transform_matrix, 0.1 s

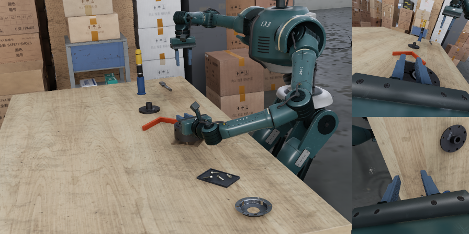R 368 -302 203, 0 0 -100, 100 0 0, 46. L 506 176 105, 23 -97 1, -97 -23 0, 23. Base. Camera 894 1738 660, -21 -92 -32, -97 24 -6
right matrix: -0.002 1.000 -0.002 0.368 1.000 0.002 -0.001 -0.302 -0.001 -0.002 -1.000 0.203; gripper: 0.046
left matrix: 0.001 -0.974 0.227 0.506 0.007 -0.227 -0.974 0.176 1.000 0.003 0.006 0.105; gripper: 0.023
base: 0.000 0.000 0.000

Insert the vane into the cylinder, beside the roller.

left matrix: 0.013 -0.974 0.227 0.505 0.003 -0.227 -0.974 0.176 1.000 0.014 0.000 0.102; gripper: 0.010
